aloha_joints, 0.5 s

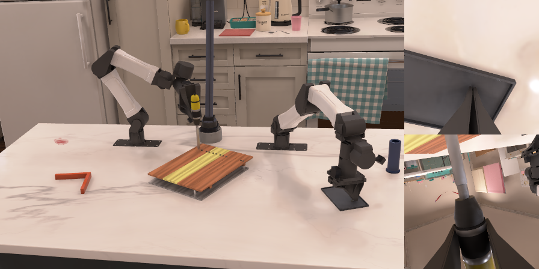R joints 91 -29 147 -7 149 18, 191 -11 937, 84 51 -18, -52 86 1, 32. L joints -28 55 47 77 85 -90, 480 557 776, 5 -7 -100, 88 47 1, 1. Camera 2036 417 1634, -90 -20 -38, -19 98 -6
[-0.490, 0.963, 0.819, 1.351, 1.485, -1.569, 0.02, 1.596, -0.508, 2.557, -0.128, 2.595, 0.313, 0.42]

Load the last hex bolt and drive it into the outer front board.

[-0.461, 0.933, 0.825, 1.361, 1.410, -1.510, 0.00, 1.593, -0.500, 2.557, -0.123, 2.593, 0.327, 0.36]
